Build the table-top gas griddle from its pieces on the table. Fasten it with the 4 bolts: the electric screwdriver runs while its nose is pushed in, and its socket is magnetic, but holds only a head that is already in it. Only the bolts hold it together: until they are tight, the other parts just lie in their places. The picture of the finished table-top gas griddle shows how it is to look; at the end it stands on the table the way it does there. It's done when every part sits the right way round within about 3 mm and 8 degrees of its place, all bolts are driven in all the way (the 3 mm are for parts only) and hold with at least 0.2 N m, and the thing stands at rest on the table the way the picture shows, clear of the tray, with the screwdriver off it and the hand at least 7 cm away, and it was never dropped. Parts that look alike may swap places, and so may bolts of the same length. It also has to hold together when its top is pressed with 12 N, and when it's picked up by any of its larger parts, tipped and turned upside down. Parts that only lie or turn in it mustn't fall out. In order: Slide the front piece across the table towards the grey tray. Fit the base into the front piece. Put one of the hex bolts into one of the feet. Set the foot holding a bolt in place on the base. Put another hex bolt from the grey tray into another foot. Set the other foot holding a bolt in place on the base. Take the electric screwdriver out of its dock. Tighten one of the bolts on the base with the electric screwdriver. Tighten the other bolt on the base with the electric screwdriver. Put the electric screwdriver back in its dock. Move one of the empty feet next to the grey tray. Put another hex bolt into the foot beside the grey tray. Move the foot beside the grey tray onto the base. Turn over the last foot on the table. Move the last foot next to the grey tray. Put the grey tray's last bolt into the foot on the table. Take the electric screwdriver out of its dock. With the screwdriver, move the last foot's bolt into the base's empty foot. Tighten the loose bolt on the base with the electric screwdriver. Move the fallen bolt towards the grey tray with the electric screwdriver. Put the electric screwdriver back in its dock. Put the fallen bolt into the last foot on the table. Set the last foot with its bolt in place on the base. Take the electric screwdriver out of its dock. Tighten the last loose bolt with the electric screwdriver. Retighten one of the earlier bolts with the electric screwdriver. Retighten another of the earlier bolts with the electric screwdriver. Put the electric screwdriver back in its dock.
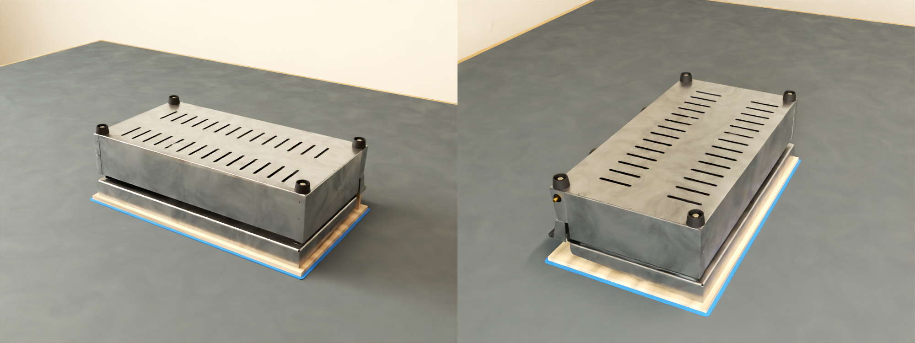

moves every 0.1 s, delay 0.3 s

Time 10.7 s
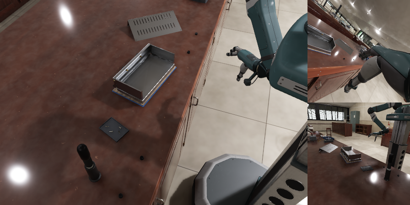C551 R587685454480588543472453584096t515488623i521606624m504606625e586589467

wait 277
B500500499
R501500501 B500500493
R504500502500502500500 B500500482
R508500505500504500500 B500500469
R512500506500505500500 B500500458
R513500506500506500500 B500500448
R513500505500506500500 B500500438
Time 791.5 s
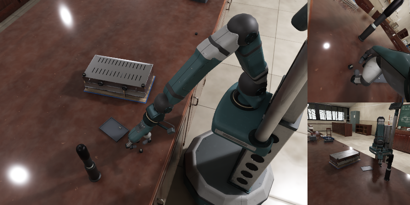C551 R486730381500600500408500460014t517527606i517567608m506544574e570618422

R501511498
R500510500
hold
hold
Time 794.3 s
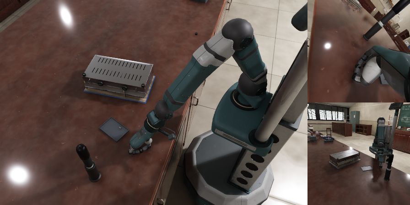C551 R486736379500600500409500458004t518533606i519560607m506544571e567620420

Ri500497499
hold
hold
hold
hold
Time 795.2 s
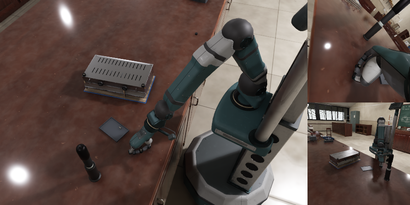C551 R486736379500600500409500458004t518533606i518560608m506544568e567620420

R500492500
R500489500m500500501
R499487503
R496486508500501500500
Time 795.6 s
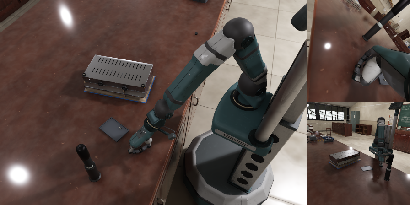C551 R486733378500600500409500458004t518533606i518560608m506544569e569619421

R493486515500503500500
R489488522500505500500
R487489526500506500500
R486490528500507500500
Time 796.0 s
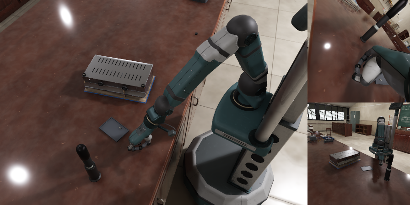C551 R485728381500600500409500459004t518533606i518560608m506543569e571617423

R485490529500507500500
R485490530500507500500
R486490530500506500500
R487490530500506500500m500500501
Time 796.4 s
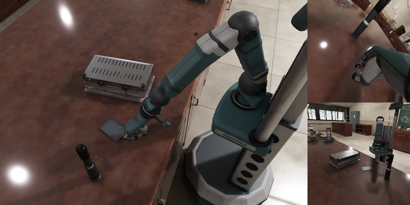C551 R480724391500600500405500468004t518533606i518560608m506543569e572617426

R486489530500506500500
R486489531500506500500t499500500
R486490531500506500500
R487490531500506500500
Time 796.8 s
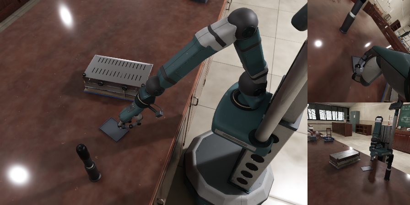C551 R475720402500600500403500477004t518533606i518560608m506543570e572616430

R487490530500506500500
R487490529500506500500
R487491529500506500500
R487490530500506500500
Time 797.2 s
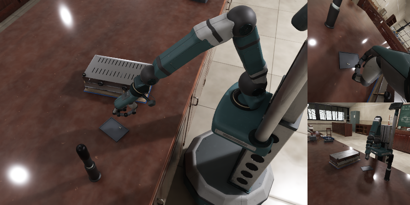C551 R468715416500600500401500487004t517532606i518560608m506543570e571616433

R487490531500506501500
R487491531500506501500
R486492530500505500500
R486493530501505500500
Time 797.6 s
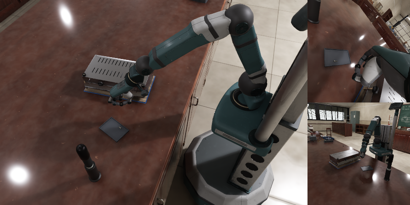C551 R463711426500600500400500495004t517532606i518559608m506543570e570617436

R485494530500505500500
R486494531500506500500
R486494530500505500500
R487494530500505500500
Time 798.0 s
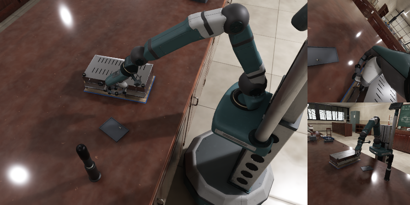C551 R458708438500600500400500502004t517532606i518559608m506543570e566619439

R486495530500505500500
R486496530500505501500
R485498531500505501500
R486499531500505500500
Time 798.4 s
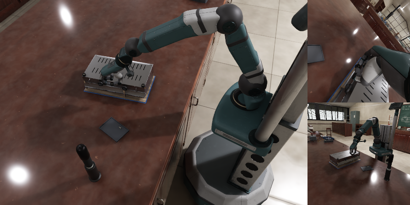C551 R452706450501600500401501510004t517532606i518559608m506543570e562621442

R486500530500505500500
R487499530501504501500
R487498531501504501500
R487498531500504500500
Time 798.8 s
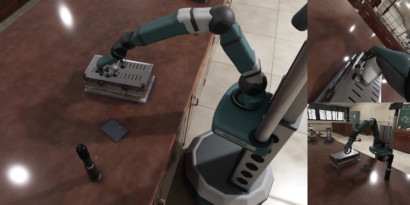C551 R445705463500600500402500518004t517532606i518559608m506543570e557625446

R487498531500505500500
R487498531500504500500
R486497531500504501500
R486498530500504501500
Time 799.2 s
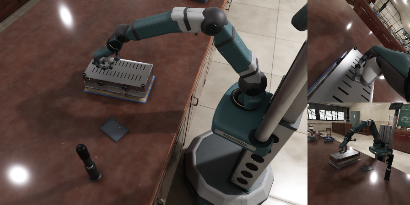C551 R439704475500600500403500524004t517532606i518559608m506543570e551630451

R486498530500504500500t501501499
R485498530500504500500
R485498530
R486498529501503501500
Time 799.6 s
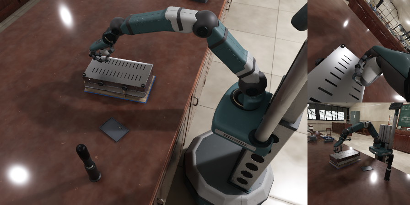C551 R434704486500600500404500529004t517532606i518559608m506543570e545637456

R488501526500503501500
R491506519
R495509512500501500500
R499511505
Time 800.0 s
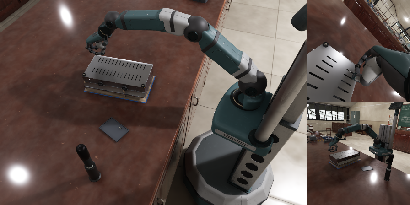C551 R428703499500600500406500534004t518533606i518559608m506543570e539646462

R500509501
R500505500
hold
hold
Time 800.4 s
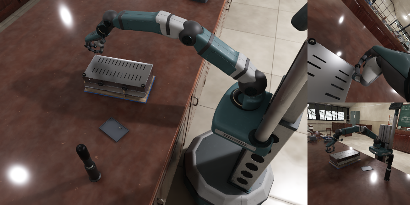C551 R426707502500600500406500535004t518533606i518559608m506543570e537650464

Rt499500500
hold
hold
hold
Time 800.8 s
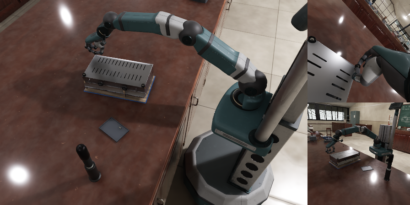C551 R426707502500600500406500535004t518533606i518559608m506543570e537650464

hold
hold
hold
hold
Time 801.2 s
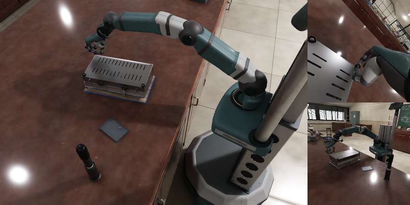C551 R426707502500600500406500535004t517532606i518559607m506543570e537650464

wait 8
R500501500
R501503499
R501506498
R501506499
R500506500
R500505501
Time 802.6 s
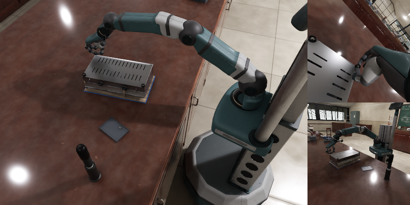C551 R426709502500600500406500535004t517532606i518559607m506543570e537650463

R500504501
R500503501t500501499i500499500
R500503502
R499503502
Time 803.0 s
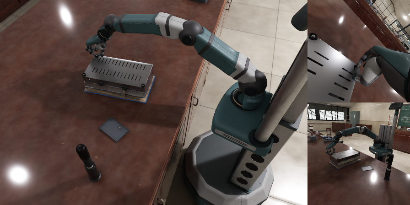C551 R426711502500600500406500535003t517533606i519558607m506543570e537650464

R498502503
R498502502
R499502501
hold
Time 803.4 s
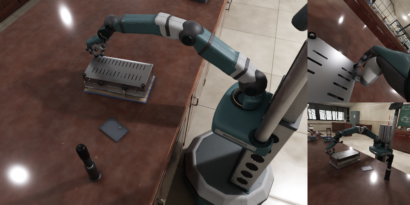C551 R426711503500600500407500536003t517533605i519558607m506543570e537651464

hold
hold
hold
hold
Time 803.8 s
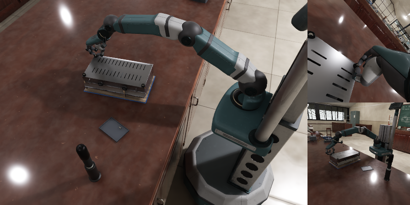C551 R426711503500600500407500536002t517533605i519558607m506543570e537651464

Rt500500501
Rt500498501i499503500m500500502
Rt500494501i499507500m500500503
Rt500493502i499509500m500500504
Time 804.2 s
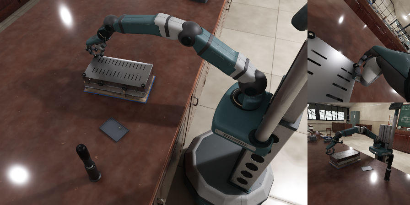C551 R426711503500600500407500536002t517533605i519558607m506543570e537651464

Rt500495500
Rt500498500
hold
hold
